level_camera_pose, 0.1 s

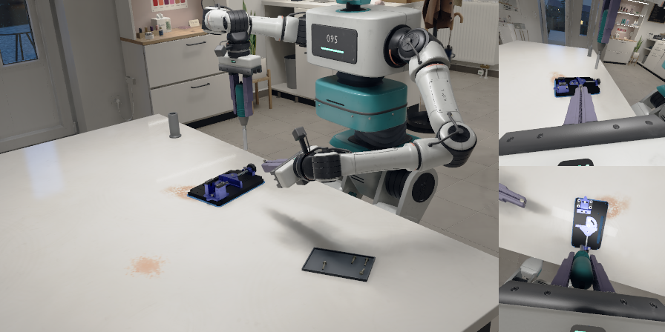R -49 470 1557, 0 100 1, -73 0 68, 35. L 16 564 1345, -50 31 81, 77 -26 58, 3. Base. Camera 703, -2 38 92, 100 6 0
R488617639500600501427500568035 L504641586450531581577474558003 B500500500

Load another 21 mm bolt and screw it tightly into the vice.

R490612629500600500427500568025 L500638593448519583584490554000
